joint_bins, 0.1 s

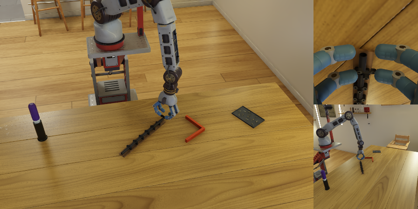R joints -31 57 110 -27 17 12, 642 224 38, 3 -14 -99, 71 70 -8, 22, tips 18 -19 131, 18 19 130, -18 19 130, -18 -19 130. Torso joints 531. Base. Camera 1806 -79 1125, -75 17 -64, 21 98 1

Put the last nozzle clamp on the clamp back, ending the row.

132 129 130 119 122 139 45 128 128 128 128 128 128 128 128 128 128 128 128 128 128 128 128
